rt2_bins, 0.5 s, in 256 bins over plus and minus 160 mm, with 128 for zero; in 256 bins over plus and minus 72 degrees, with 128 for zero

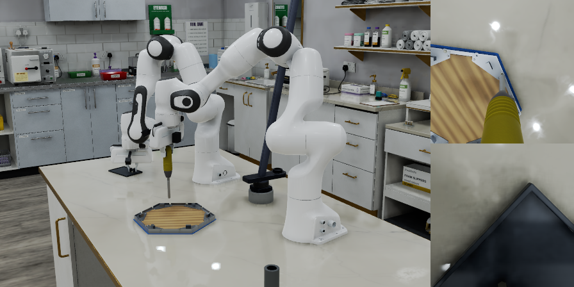R 322 -652 16, 0 0 -100, 87 -49 0, 9. L 354 -110 224, 2 -3 -100, -79 -61 0, 34. Camera 1062 1658 707, -45 -86 -23, -89 46 -2

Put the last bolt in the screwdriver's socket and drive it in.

0 128 128 130 128 128 128 254 128 128 128 128 128 128 169
